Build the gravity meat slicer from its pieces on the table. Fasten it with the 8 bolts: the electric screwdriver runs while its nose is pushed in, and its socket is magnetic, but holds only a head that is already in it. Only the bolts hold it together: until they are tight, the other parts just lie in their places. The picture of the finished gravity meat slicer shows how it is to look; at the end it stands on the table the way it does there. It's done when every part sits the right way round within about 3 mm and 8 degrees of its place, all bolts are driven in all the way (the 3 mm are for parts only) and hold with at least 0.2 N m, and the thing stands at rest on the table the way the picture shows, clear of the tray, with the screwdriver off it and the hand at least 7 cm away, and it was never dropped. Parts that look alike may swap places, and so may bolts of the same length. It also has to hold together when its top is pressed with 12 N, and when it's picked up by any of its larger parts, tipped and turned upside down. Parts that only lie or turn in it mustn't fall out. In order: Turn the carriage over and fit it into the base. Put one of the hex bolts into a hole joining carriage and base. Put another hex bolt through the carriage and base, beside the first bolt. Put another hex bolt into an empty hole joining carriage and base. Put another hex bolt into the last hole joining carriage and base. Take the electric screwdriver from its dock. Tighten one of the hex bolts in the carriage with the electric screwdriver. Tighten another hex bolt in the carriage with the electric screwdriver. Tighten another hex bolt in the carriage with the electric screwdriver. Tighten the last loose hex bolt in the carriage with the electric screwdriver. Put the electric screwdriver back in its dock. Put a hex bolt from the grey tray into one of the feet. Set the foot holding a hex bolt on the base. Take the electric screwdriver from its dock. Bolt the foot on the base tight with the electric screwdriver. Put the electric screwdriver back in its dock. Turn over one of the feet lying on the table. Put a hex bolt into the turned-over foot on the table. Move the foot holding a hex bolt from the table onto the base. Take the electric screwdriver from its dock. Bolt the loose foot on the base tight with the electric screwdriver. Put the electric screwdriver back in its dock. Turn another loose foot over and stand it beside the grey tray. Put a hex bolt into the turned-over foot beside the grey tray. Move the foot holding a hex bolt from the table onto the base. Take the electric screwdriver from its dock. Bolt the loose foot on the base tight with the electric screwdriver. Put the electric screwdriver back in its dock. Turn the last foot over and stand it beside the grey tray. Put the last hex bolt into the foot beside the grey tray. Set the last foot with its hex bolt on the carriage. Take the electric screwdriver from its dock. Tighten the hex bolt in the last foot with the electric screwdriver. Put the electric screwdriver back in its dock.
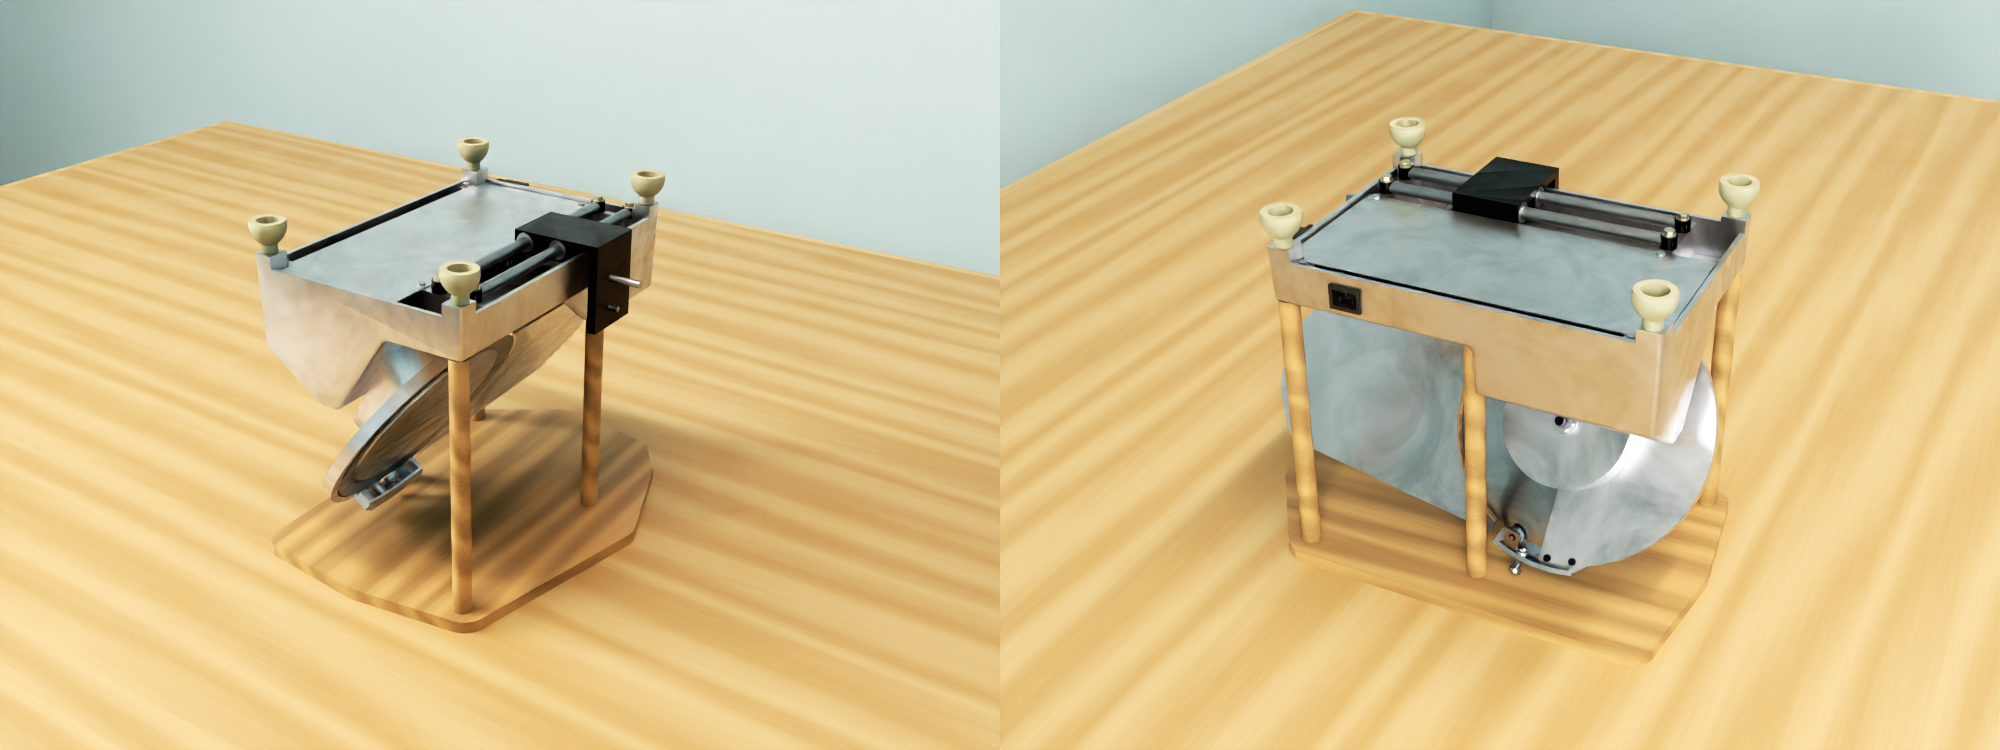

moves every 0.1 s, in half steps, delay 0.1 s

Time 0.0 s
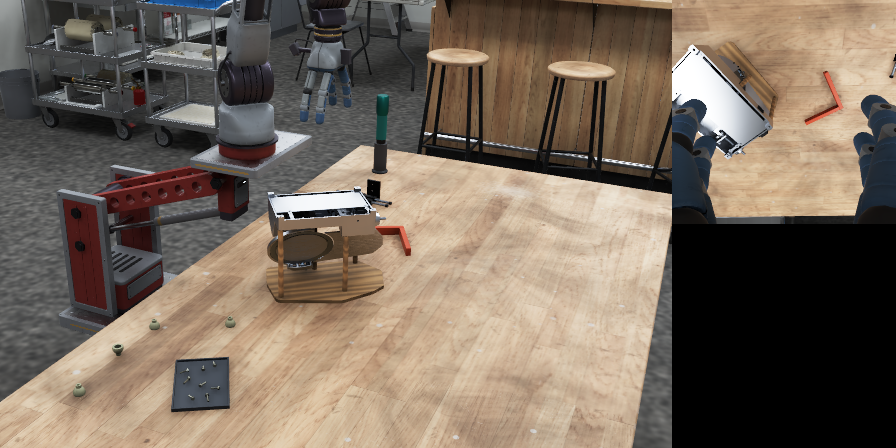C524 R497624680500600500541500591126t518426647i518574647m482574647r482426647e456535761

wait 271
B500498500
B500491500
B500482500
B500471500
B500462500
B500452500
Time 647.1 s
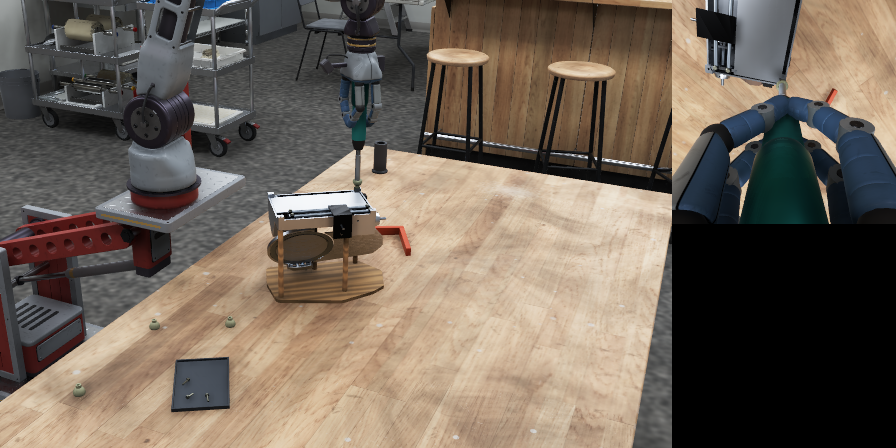C524 R514626664500600500457500590000t521498645i518508646m482506646r482492645e429534692

R500492500
hold
hold
hold
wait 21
R502498498502500502500
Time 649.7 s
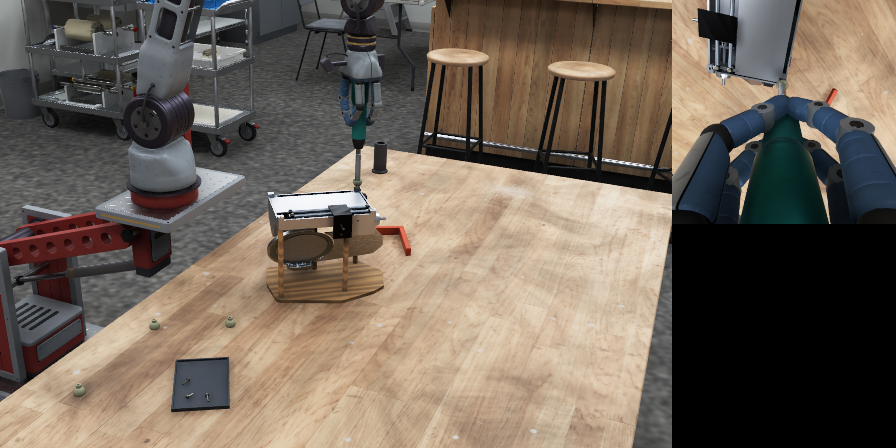C524 R514625664500600500457500590000t521498645i518508646m482506646r482492645e429534692

hold
hold
hold
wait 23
R500500500
hold
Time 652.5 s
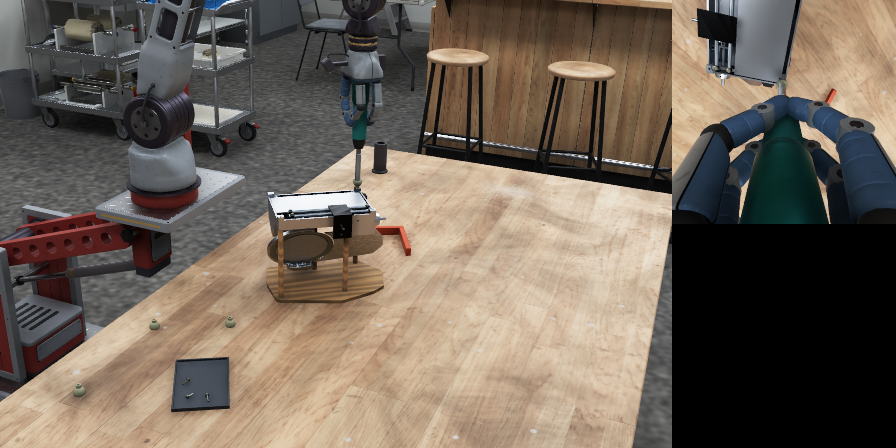C524 R515625663499600501457499590000t521498645i518508646m482506646r482492645e430534692

R500502500
hold
R500502500
hold
hold
R500500500
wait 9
R500498500
hold
R500496500
R500494500
hold
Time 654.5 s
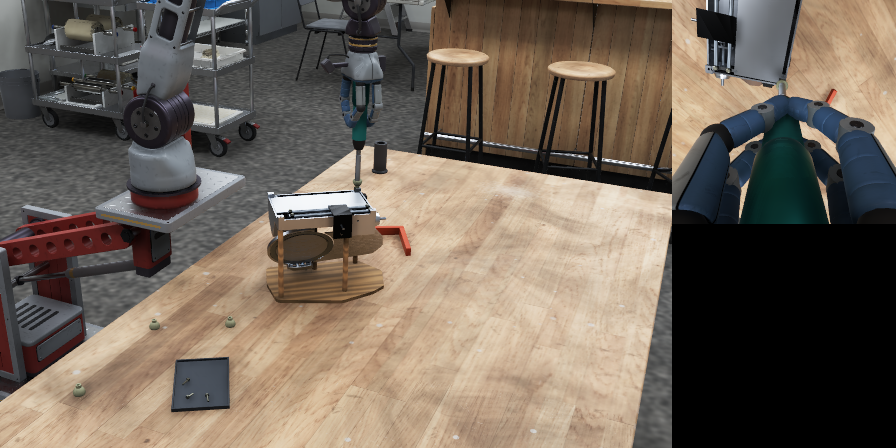C524 R515625663499600501457499590000t521498645i518508646m482506646r482492645e430534692

hold
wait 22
R500496498
R500496496502500498500
R500498496
hold
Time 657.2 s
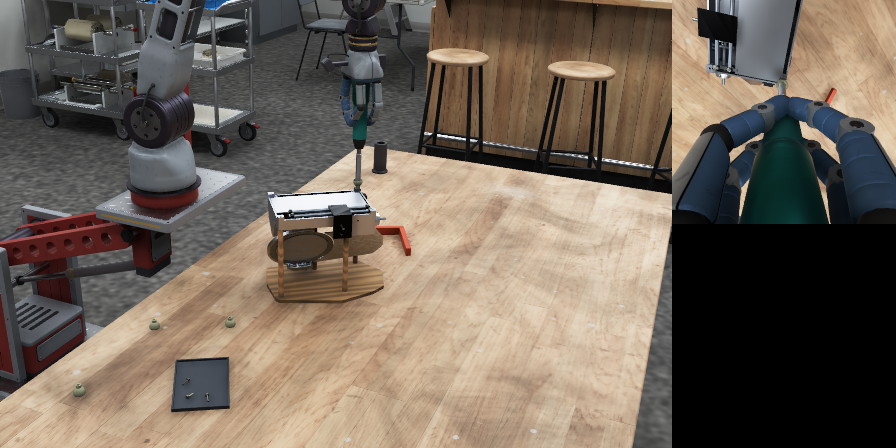C524 R515625663500600502457499590000t521498645i518508646m482505646r482492645e430534691

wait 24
R500500500
hold
R500502500
hold
hold
hold
R500500500
hold
hold
hold
hold
hold
hold
hold
hold
hold
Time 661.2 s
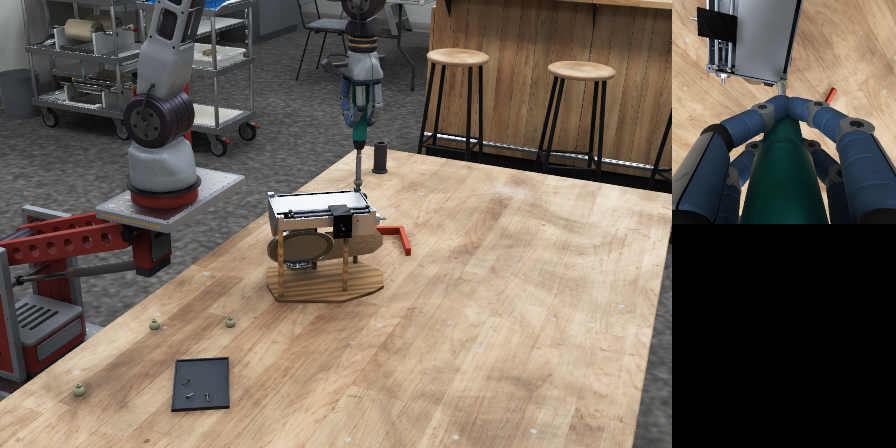C524 R515625663500600501457499590000t521498645i518508646m482505646r482492645e430534691

R500498500
hold
R500496500
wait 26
R500498502502500502500
hold
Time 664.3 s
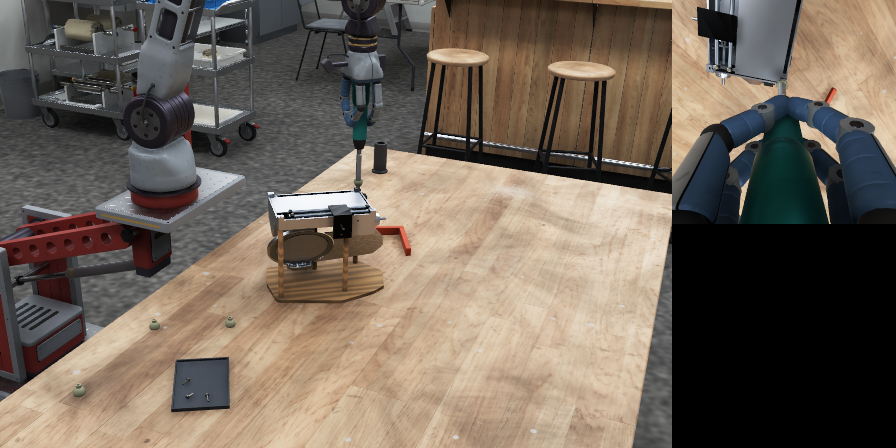C524 R515625663500600502457499590000t521498645i518508646m482505646r482492645e430534691

hold
hold
hold
hold
hold
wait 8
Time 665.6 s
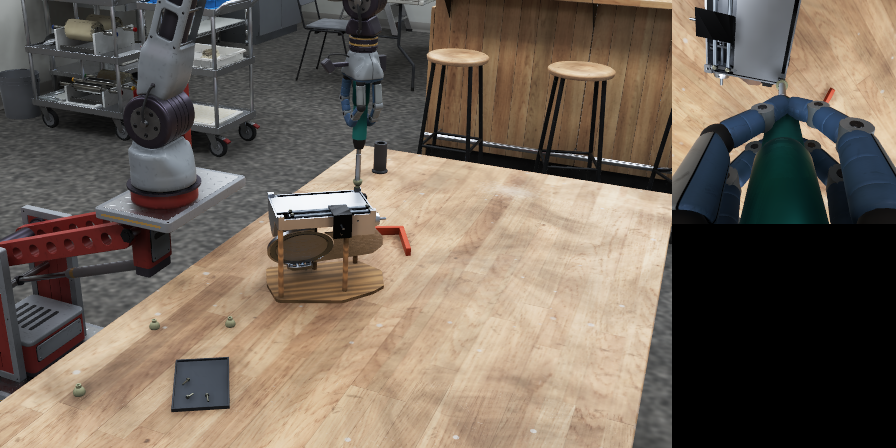C524 R515625663499600502457497590000t521498645i518508646m482505646r482492645e430535691

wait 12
R500500500
hold
R500500500
R500500500
hold
R500502500
hold
R500500500
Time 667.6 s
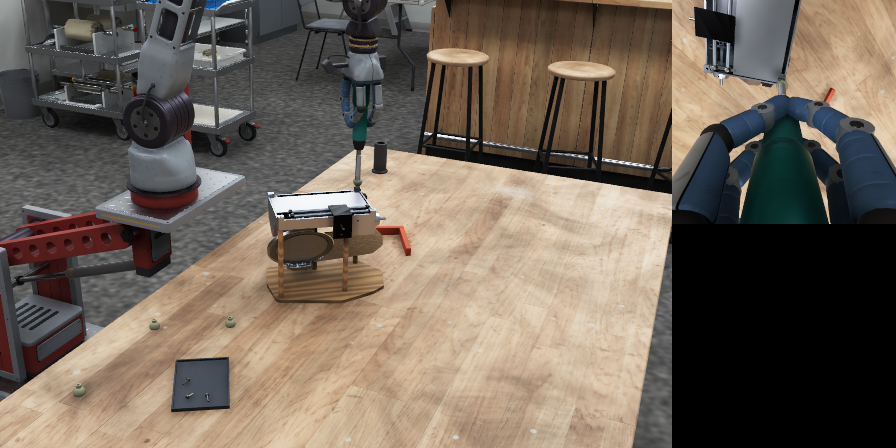C524 R515626663499600502457497590000t521498645i518508646m482505646r482492645e430535691

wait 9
R500504500
hold
R500506500
hold
R500506500
R500506500
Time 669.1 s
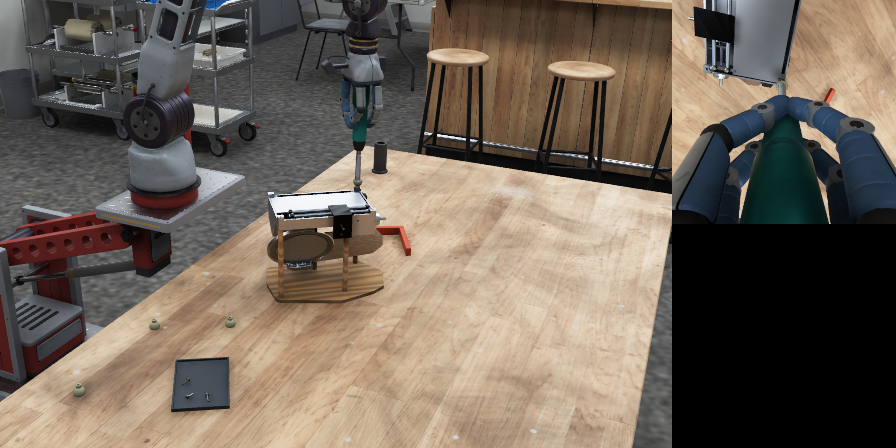C524 R515626663499600502457497590000t521498645i518508646m482505646r482492645e430535691

hold
R500506500
hold
hold
R498506500
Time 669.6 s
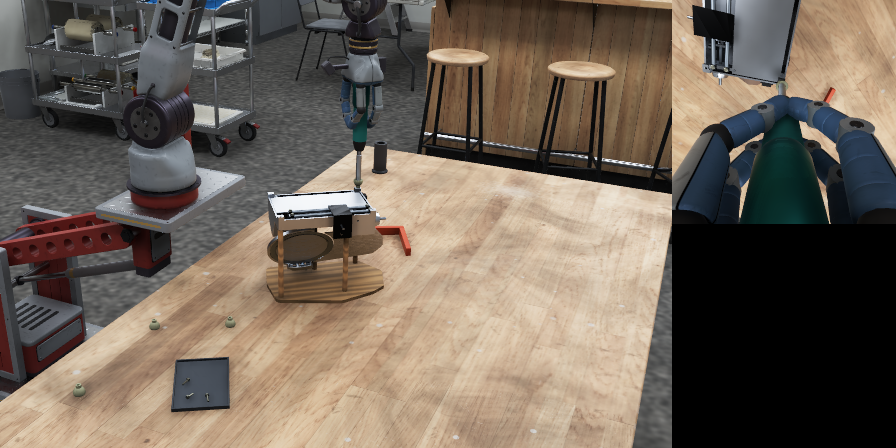C524 R515626663500600503457498590000t521498645i518508646m482505646r482492645e430535691

hold
R498508500
hold
hold
hold
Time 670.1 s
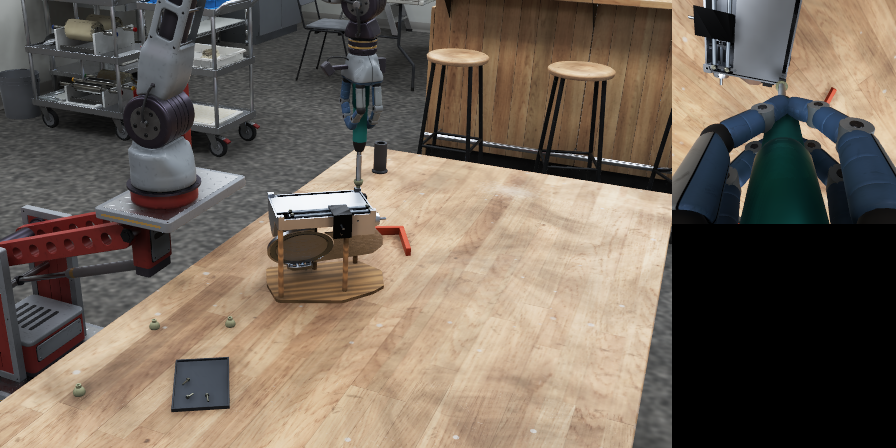C524 R515626663500600502457498590000t521498645i518508645m482505646r482492645e430535691

hold
hold
hold
hold
hold
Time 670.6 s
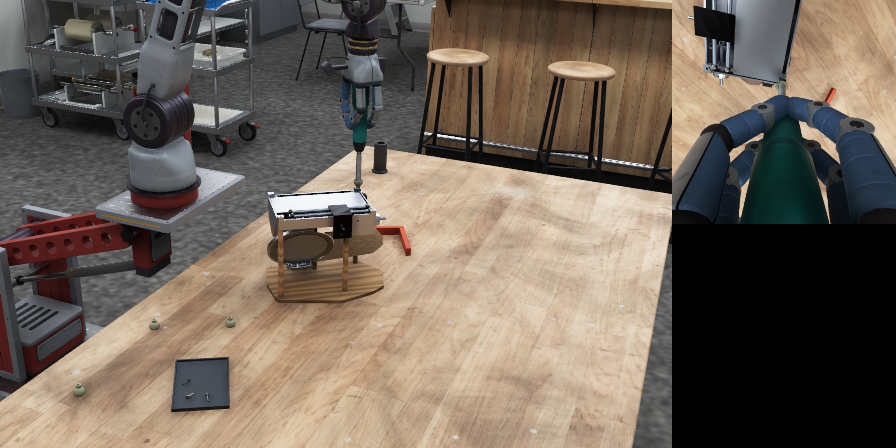C524 R515626663500600502457498590000t521498645i518508645m482505646r482492645e430535691

R500508500
hold
hold
hold
hold
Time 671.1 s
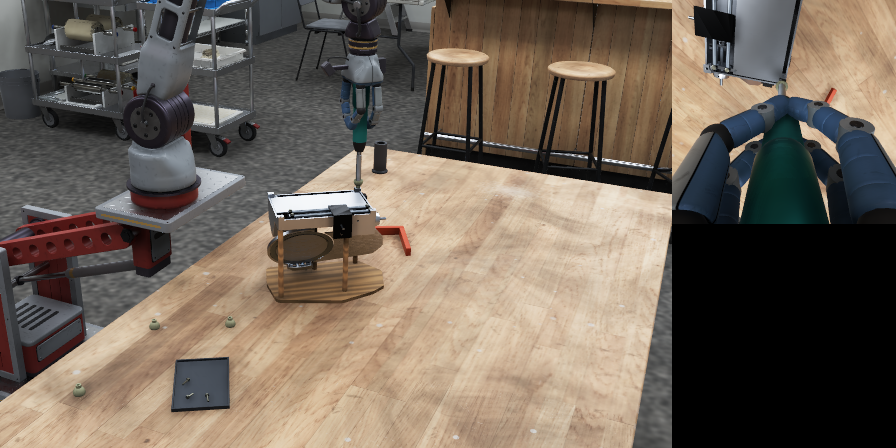C524 R515627663500600502457498590000t521498645i518508645m482505646r482492645e430535691

hold
hold
hold
hold
hold
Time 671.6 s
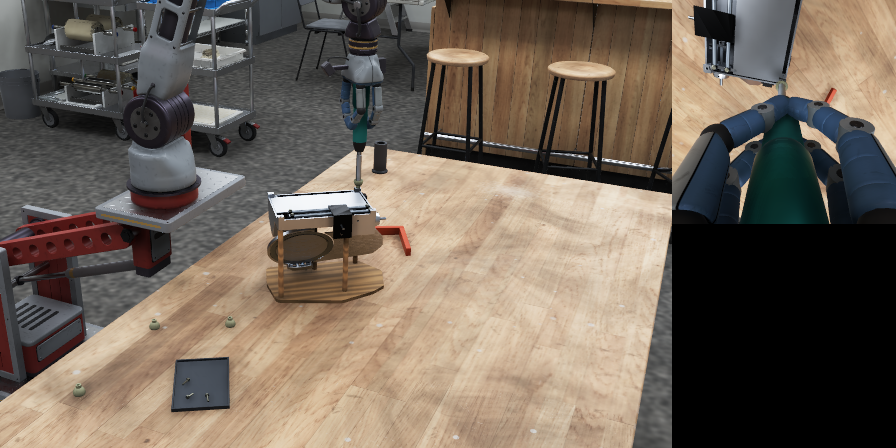C524 R515627663500600502457498590000t521498645i518508645m482505646r482492645e430535691

hold
hold
hold
hold
hold
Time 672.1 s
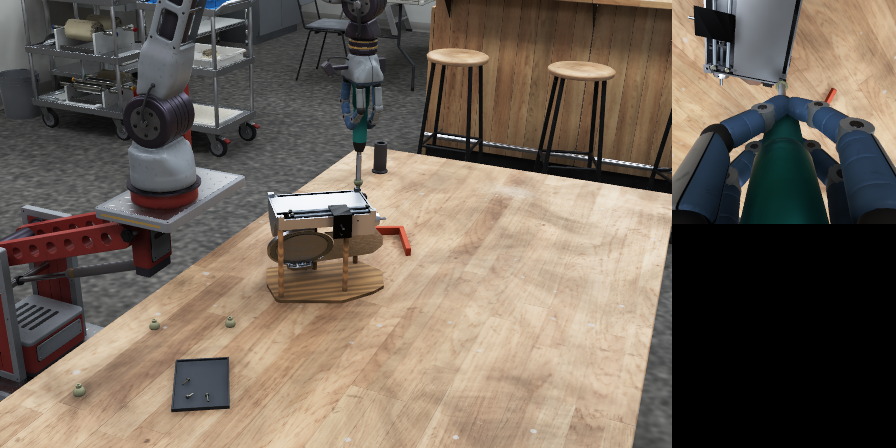C524 R515627663500600502457498590000t521498645i518508645m482505646r482492645e430535691

hold
hold
R498508502
hold
hold
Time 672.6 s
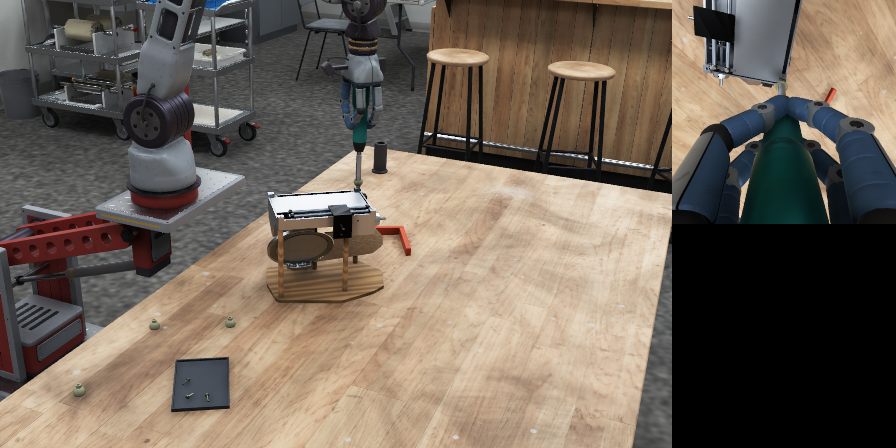C524 R515627663500600502457498590000t521498645i518508645m482505646r482492645e430535691

hold
hold
R500506500
hold
R500508500
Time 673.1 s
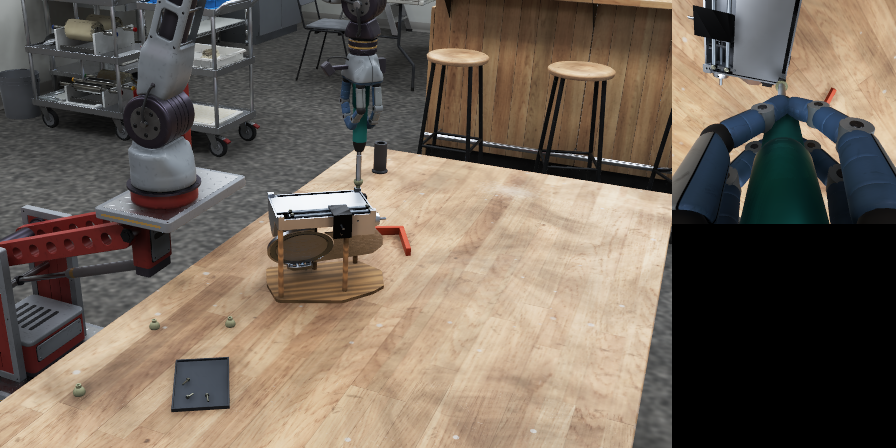C524 R515626663500600502457498590000t521498645i518508645m482505646r482492645e430535691

hold
hold
hold
hold
R498506500
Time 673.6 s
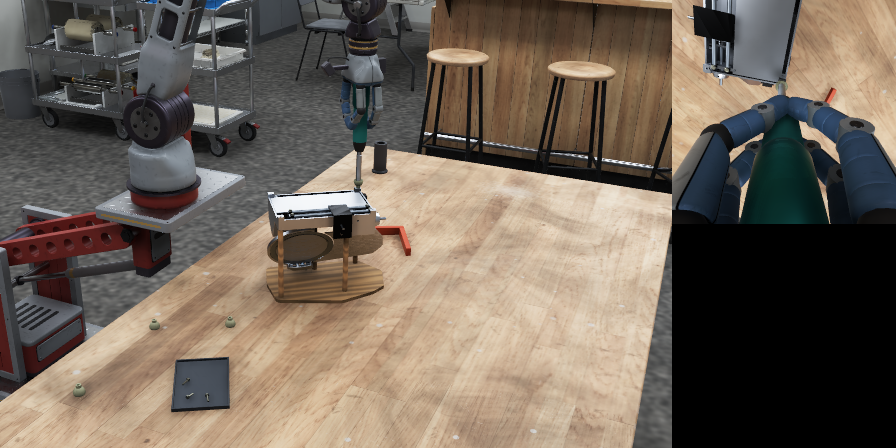C524 R515627663500600502457498590000t521498645i518508645m482505646r482492645e430535691

hold
hold
hold
hold
hold
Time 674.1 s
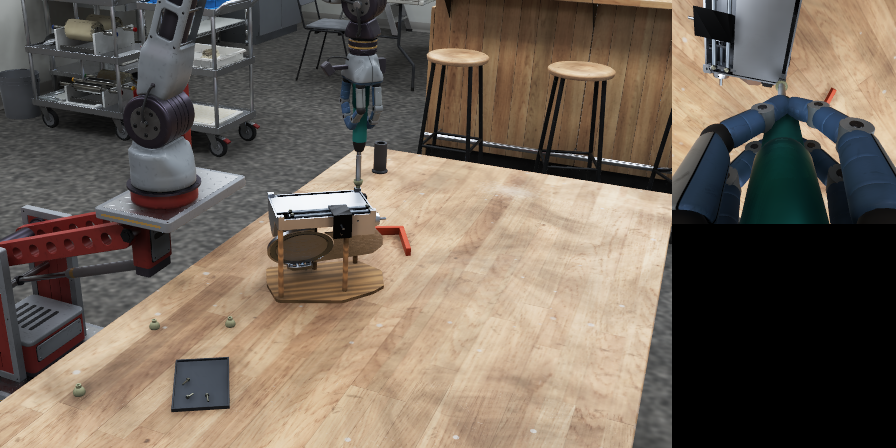C524 R515626663500600502457498590000t521498645i518508645m482505646r482492645e430535691

hold
hold
R500504500
R500502500
R500502500
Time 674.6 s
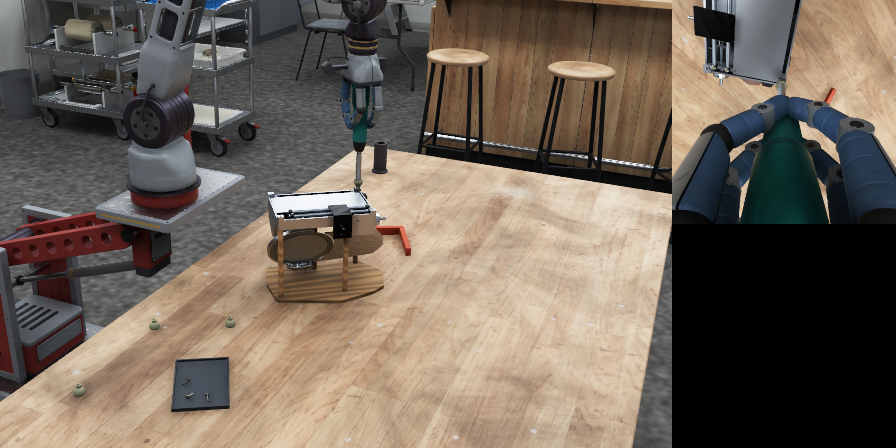C524 R515626663500600502457498590000t521498645i518508646m482505646r482492645e430535691

R498502502
R498500500
hold
hold
R500502500
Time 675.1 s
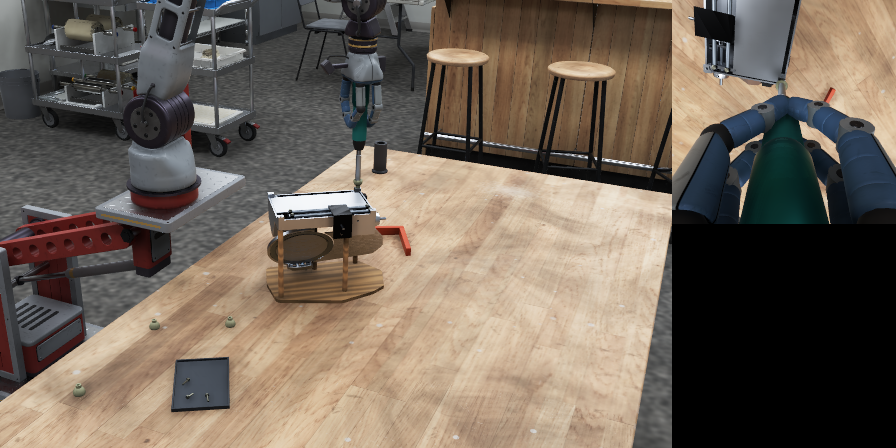C524 R515626663499600502457498590000t521498645i518508646m482505646r482492645e430535691

R500500500
hold
R498500500
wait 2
R498498500
hold
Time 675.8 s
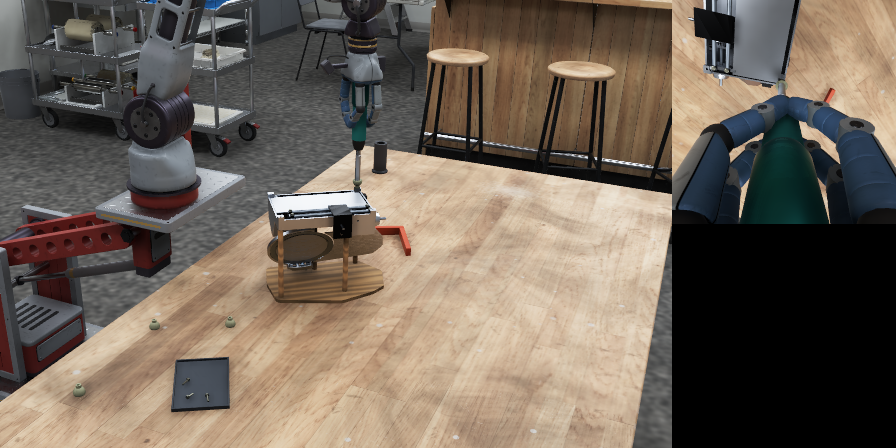C524 R514626663499600502457498590000t521498645i518508646m482505646r482492645e430534691

hold
R498500500
hold
hold
hold
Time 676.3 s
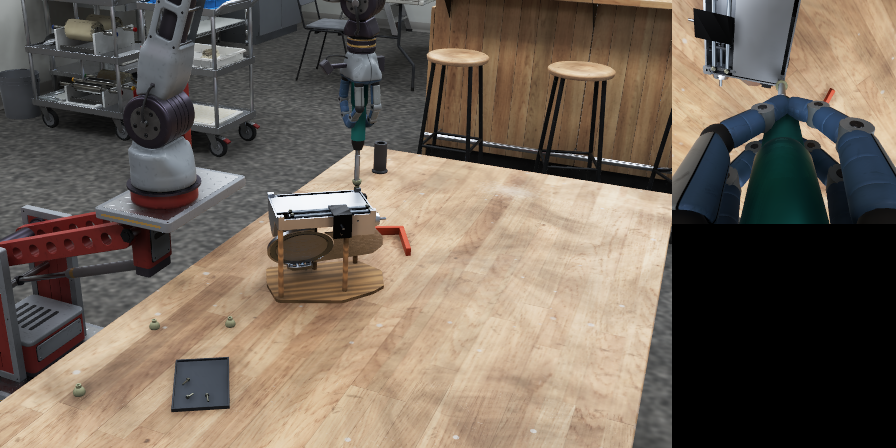C524 R514626663499600502457498590000t521498645i518508646m482505646r482492645e429534691

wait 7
R500498500
hold
hold
R500500498
hold
R502500498
hold
hold
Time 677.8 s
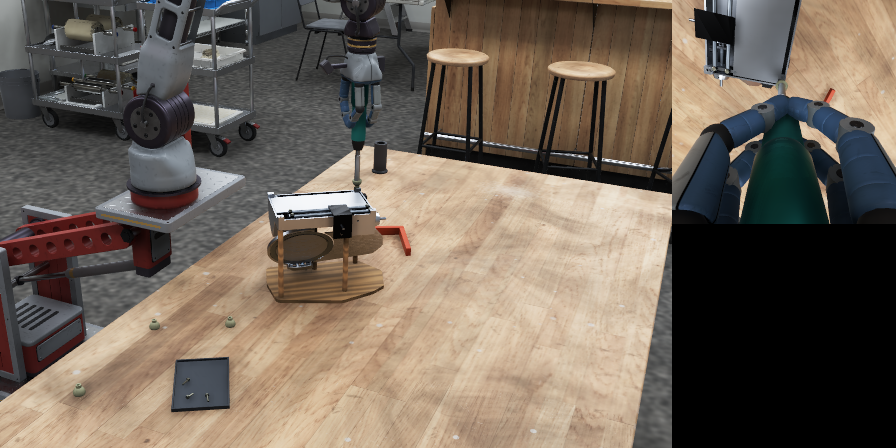C524 R514626663499600502457498590000t521498645i518508646m482505646r482492645e430534691

R502498500
hold
R502500500
hold
hold
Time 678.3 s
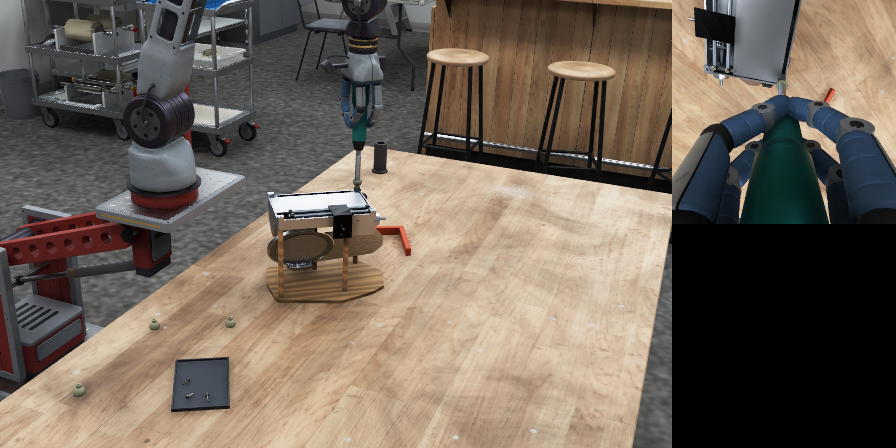C524 R515626663499600503457497590000t521498645i518508646m482505646r482492645e430535691

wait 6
R500498500
R500496500
R500494500
R500492500
hold
hold
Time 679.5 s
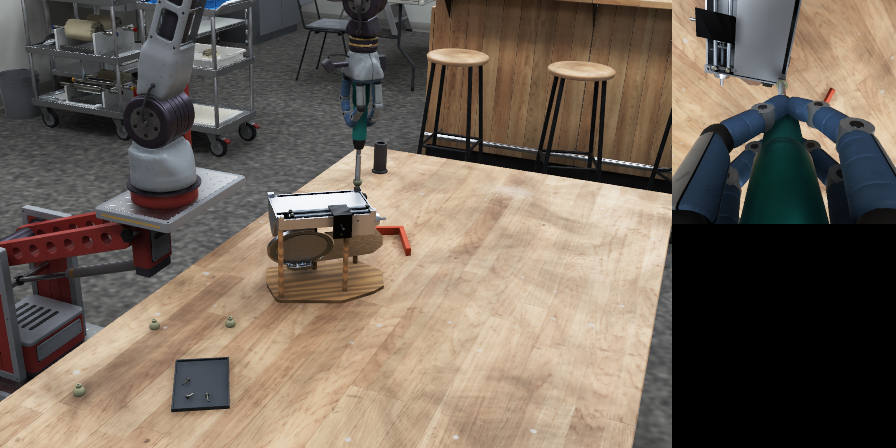C524 R515625663499600502457497590000t521498645i518508646m482505646r482492645e430535691

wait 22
R500498498
R500498496502500500500
hold
hold
hold
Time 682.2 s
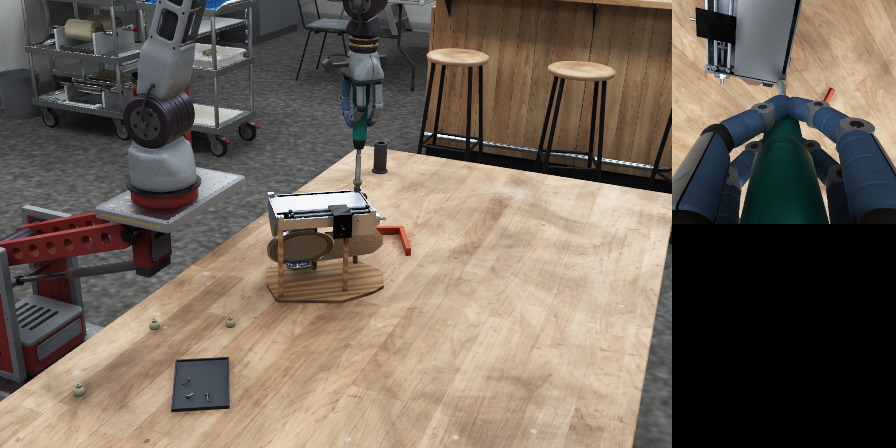C524 R515625662499600503457497590000t521498645i518508646m482505646r482492645e430535691

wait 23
R500500500
hold
R500502500
hold
hold
